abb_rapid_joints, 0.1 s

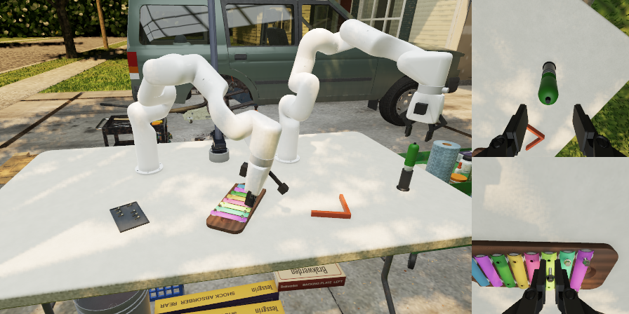R joints 41 39 2 87 -4 66 -15, 491 50 828, -12 -16 -98, 86 -52 -2, 10. L joints -98 15 59 105 -14 68 85, 424 694 999, 0 0 -100, 87 50 0, 60. Camera 1308 -144 1360, -90 16 -41, 17 99 0
T_ROB_R: MoveAbsJ [40.6,39.2,2.2,86.5,-3.7,65.9,-14.8], vmax, fine, tool0;
T_ROB_R: g_MoveTo 10.5;
T_ROB_L: MoveAbsJ [-98.5,14.8,59.0,104.8,-13.7,67.8,84.6], vmax, fine, tool0;
T_ROB_L: g_MoveTo 59.8;

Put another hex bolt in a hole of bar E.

T_ROB_R: MoveAbsJ [41.9,40.9,1.6,84.9,-4.8,66.4,-12.7], vmax, fine, tool0;
T_ROB_R: g_MoveTo 0.0;
